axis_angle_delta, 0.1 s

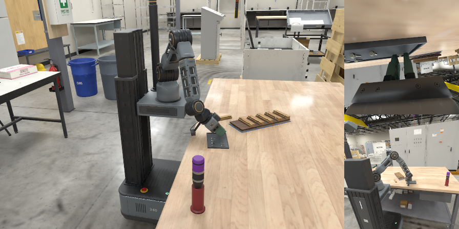R 403 -302 25, 66 25 -71, -36 93 0, 13. Base. Camera 471 -1516 616, -23 89 -38, 97 24 -3

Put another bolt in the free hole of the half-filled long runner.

position: 0.1 0.0 0.0; gripper: 0.0
base: 0.0 0.0 0.0
